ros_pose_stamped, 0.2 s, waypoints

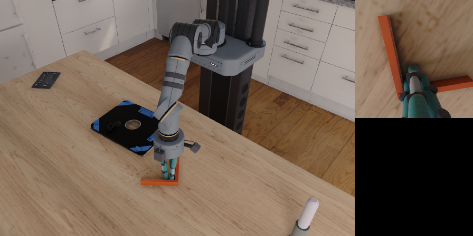R 605 273 774, 0 0 -100, -26 -97 0, 12. Base. Camera 1119 794 1651, -56 -53 -64, -68 73 0
pose: {position: {x: 0.6055, y: 0.2734, z: 0.7743}, orientation: {x: 0.992, y: -0.130, z: 0.001, w: 0.001}}
gripper: {position: 0.0122}
base: {forward: 0.0000, left: 0.0000, turn_left: 0.000}

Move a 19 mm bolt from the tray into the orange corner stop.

pose: {position: {x: 0.6053, y: 0.2732, z: 0.7979}, orientation: {x: 0.992, y: -0.130, z: 0.001, w: 0.001}}
base: {forward: 0.0000, left: -0.0001, turn_left: 0.000}
